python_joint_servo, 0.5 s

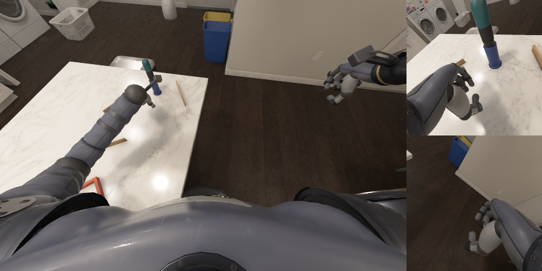R joints -9 77 30 131 67 -88 44, 419 -401 274, 0 0 -100, 98 -21 0, 17, tips 17 25 107, 17 69 108, 7 44 74, -10 40 66, -22 39 59. L joints 30 35 -37 104 9 -87 82, 588 256 63, 19 -14 -97, -74 -67 -5, 9, tips 17 -30 106, 18 -65 108, 6 -43 74, -10 -40 64, -21 -40 58. Torso joints 664. Base. Camera 114 -2 596, 47 -1 -89, -2 -100 0
right.servo_j([-0.149, 1.345, 0.529, 2.285, 1.166, -1.545, 0.765])
right.gripper.move(0.017)
right.move_thumb(0.017, 0.025, 0.107)
right.move_index(0.017, 0.069, 0.108)
right.move_middle(0.007, 0.044, 0.074)
right.move_ring(-0.010, 0.040, 0.066)
right.move_little(-0.022, 0.039, 0.059)
left.servo_j([0.522, 0.616, -0.643, 1.820, 0.155, -1.513, 1.437])
left.gripper.move(0.009)
left.move_thumb(0.017, -0.030, 0.106)
left.move_index(0.018, -0.065, 0.108)
left.move_middle(0.006, -0.043, 0.074)
left.move_ring(-0.010, -0.040, 0.064)
left.move_little(-0.021, -0.040, 0.058)
torso.move(0.664)
base.move(0.000, 0.000, 0.000)

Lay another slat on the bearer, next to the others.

right.servo_j([-0.148, 1.348, 0.528, 2.284, 1.168, -1.544, 0.766])
right.move_thumb(0.017, 0.024, 0.107)
right.move_little(-0.021, 0.039, 0.059)
left.servo_j([0.588, 0.736, -0.550, 1.591, 0.317, -1.391, 1.294])
left.gripper.move(0.010)
left.move_thumb(0.018, -0.029, 0.106)
left.move_index(0.017, -0.064, 0.108)
left.move_middle(0.006, -0.044, 0.074)
left.move_ring(-0.010, -0.040, 0.065)
left.move_little(-0.021, -0.039, 0.060)
